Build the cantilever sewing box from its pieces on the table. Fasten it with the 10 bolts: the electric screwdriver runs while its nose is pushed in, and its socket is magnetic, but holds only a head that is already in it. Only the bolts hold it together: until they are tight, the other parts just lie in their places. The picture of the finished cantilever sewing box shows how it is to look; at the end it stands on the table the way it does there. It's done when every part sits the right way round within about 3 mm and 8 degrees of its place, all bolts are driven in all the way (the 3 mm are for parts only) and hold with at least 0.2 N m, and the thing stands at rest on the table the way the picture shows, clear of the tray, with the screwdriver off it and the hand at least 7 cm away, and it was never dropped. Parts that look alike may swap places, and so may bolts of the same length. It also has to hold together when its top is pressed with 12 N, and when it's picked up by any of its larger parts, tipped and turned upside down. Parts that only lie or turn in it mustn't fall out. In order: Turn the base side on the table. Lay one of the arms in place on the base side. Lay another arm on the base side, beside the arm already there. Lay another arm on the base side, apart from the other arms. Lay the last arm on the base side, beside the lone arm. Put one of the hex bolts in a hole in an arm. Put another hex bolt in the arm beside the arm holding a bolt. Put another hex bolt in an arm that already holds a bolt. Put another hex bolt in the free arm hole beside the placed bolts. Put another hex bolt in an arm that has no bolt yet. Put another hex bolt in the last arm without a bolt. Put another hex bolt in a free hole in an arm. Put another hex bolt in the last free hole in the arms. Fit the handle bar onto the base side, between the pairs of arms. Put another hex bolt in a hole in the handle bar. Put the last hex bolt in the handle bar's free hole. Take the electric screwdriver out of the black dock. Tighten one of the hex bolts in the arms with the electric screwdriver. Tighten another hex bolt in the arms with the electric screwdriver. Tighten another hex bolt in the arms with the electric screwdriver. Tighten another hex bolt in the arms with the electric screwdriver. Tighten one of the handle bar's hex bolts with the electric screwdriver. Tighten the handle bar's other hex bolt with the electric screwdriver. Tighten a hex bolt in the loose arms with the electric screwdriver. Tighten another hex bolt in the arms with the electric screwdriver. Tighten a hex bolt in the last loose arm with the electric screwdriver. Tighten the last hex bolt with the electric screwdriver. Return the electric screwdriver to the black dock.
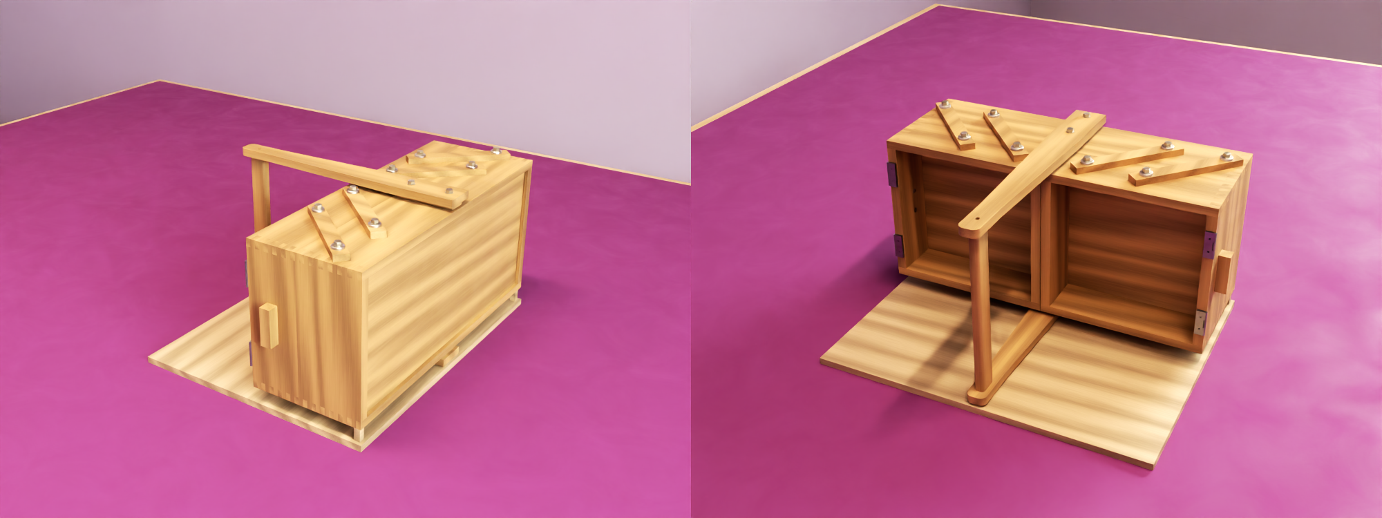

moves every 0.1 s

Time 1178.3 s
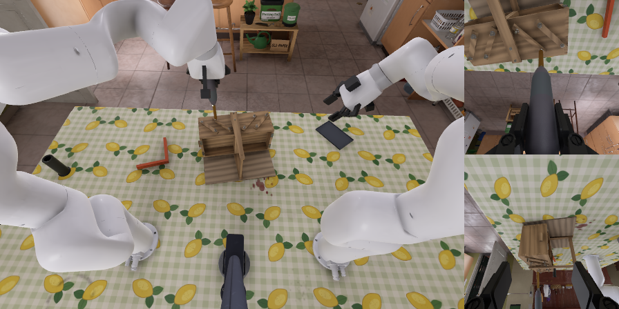C557 R586637388443582502496500400075e587557290 L482612396502593537400502502031e412556292

hold
L498509498
hold
L498510498
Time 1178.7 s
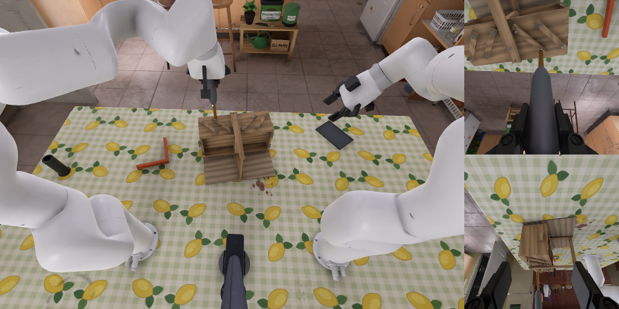C557 R586637388443582502496500400075e587557290 L482612396502593537400502502031e412556292

hold
hold
hold
hold
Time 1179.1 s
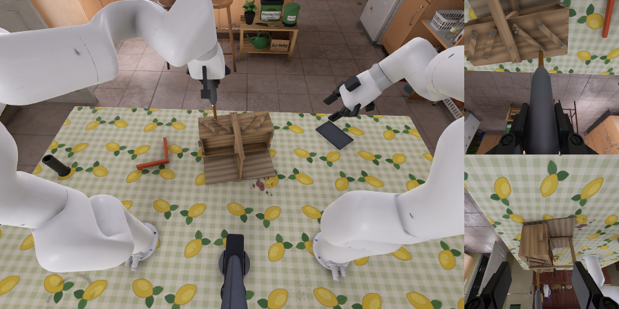C557 R586637388443582502496500400075e587557290 L482612396502593537400502502031e412556292

L497510499
hold
hold
L498510498
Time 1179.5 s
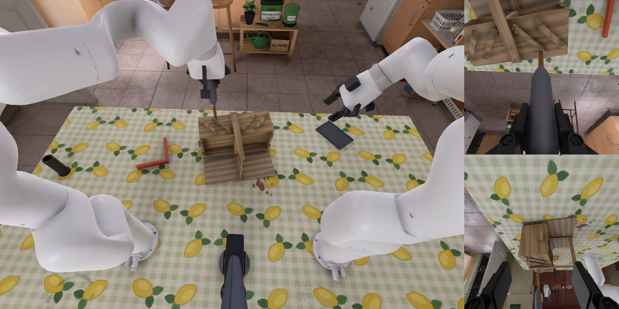C557 R586637388443582502496500400075e587557290 L482612396502593536400502502031e412556292

hold
hold
hold
hold
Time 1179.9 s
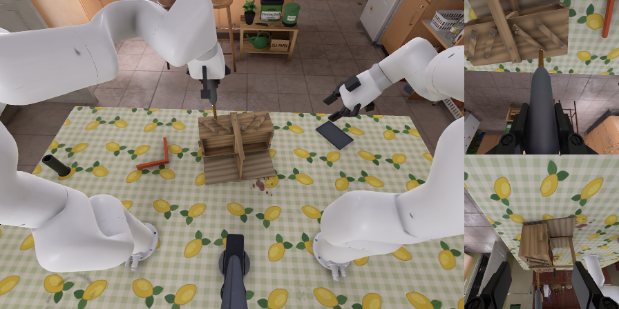C557 R586637388443582502496500400075e587557290 L482612396502593537400502502031e412556292

hold
L498510497
hold
hold
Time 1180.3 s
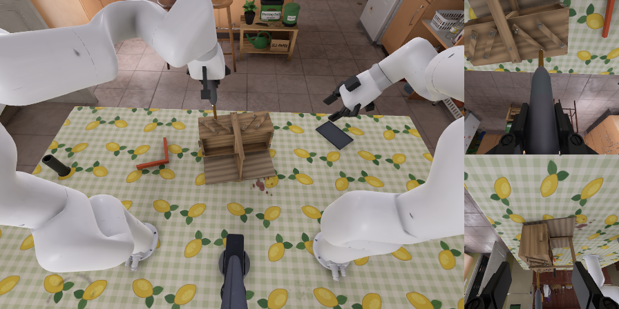C557 R586637388443582502496500400075e587557290 L482612396502593537400502502031e412556292

hold
hold
hold
hold
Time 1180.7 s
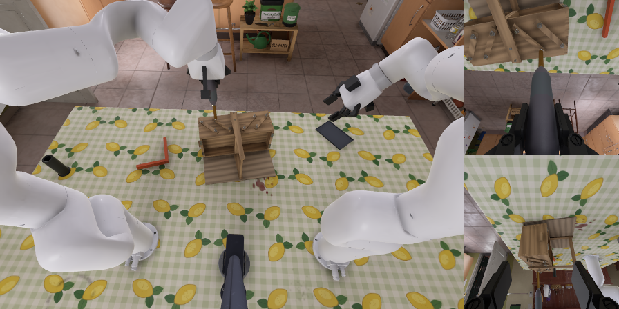C557 R586637388443582502496500400075e587557290 L482612396502593537400502502031e412556292

hold
hold
hold
hold
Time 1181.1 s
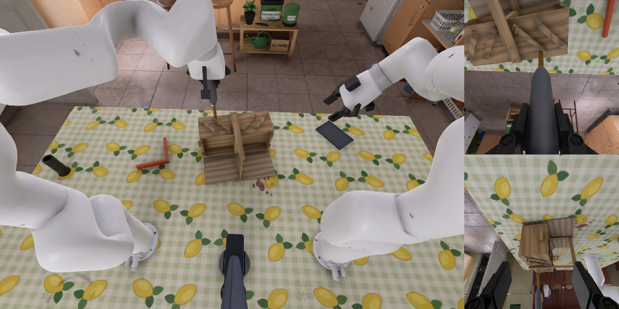C557 R586637388443582502496500400075e587557290 L482612396502593537400502502031e412556292

hold
hold
hold
hold
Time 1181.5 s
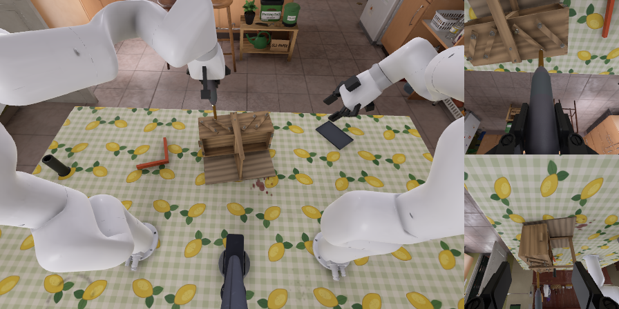C557 R586637388443582502496500400075e587557290 L482612396502593537400502502031e412556292

hold
hold
hold
hold
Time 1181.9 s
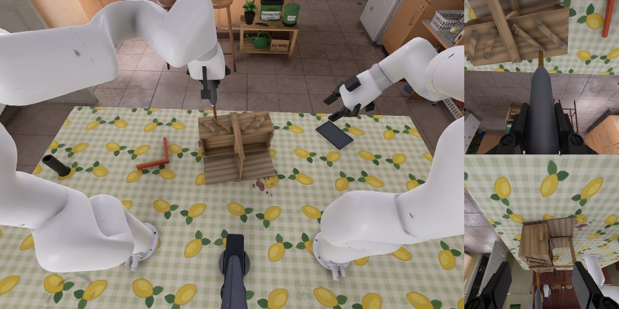C557 R586637388443582502496500400075e587557290 L482612396502593537400502502031e412556292

hold
hold
hold
hold
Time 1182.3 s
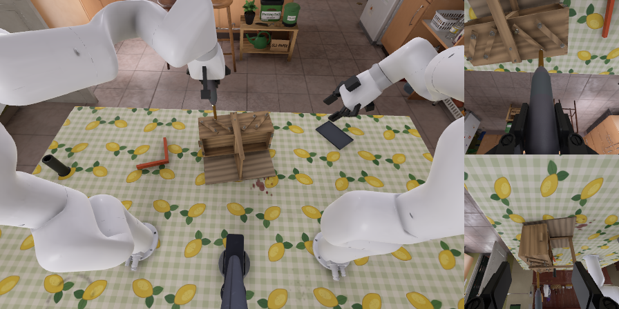C557 R586637388443582502496500400075e587557290 L482612396502593537400502502031e412556292

hold
hold
hold
hold
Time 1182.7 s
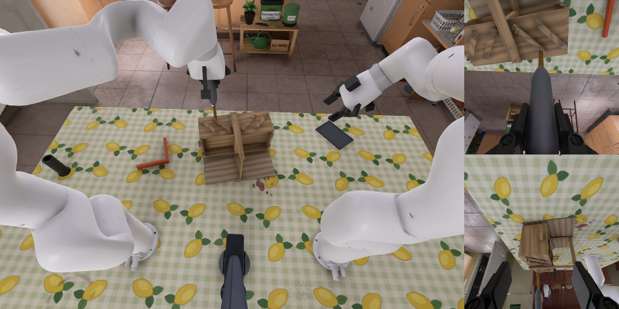C557 R586637388443582502496500400075e587557290 L482612396502593537400502502031e412556292

hold
hold
hold
hold
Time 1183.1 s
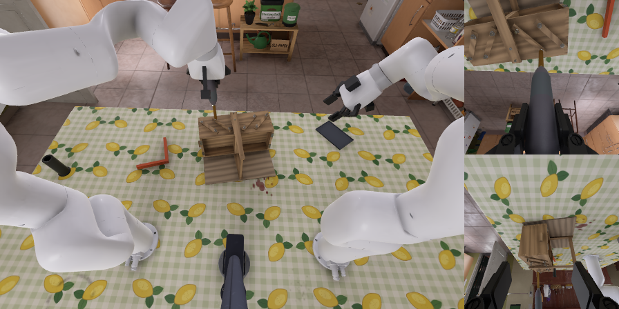C557 R586637388443582502496500400075e587557290 L482612396502593537400502502031e412556292

hold
hold
hold
hold
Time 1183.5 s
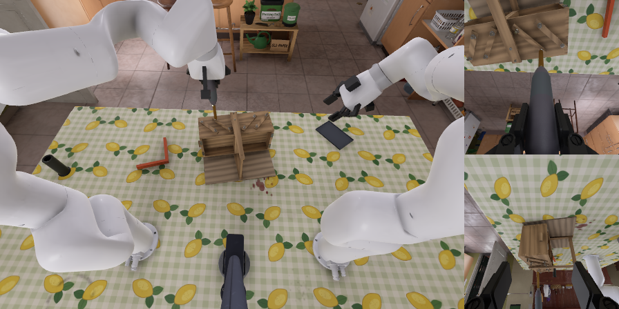C557 R586637388443582502496500400075e587557290 L482612396502593537400502502031e412556292

hold
hold
hold
hold
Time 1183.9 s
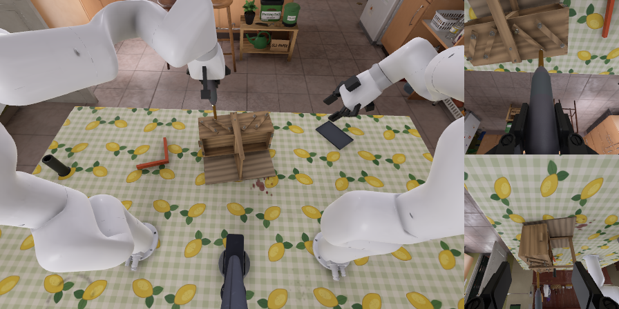C557 R586637388443582502496500400075e587557290 L482612396502593537400502502031e412556292

hold
hold
hold
hold
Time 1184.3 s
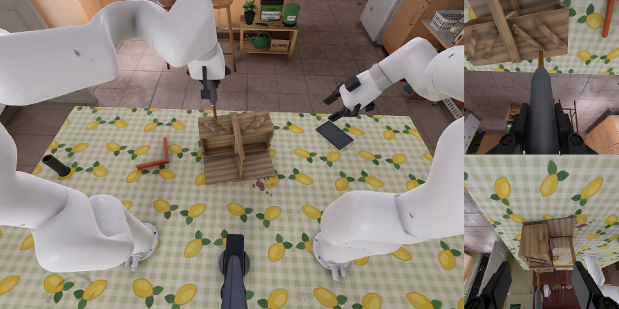C557 R586637388443582502496500400075e587557290 L482612396502593537400502502031e412556292

hold
hold
hold
hold
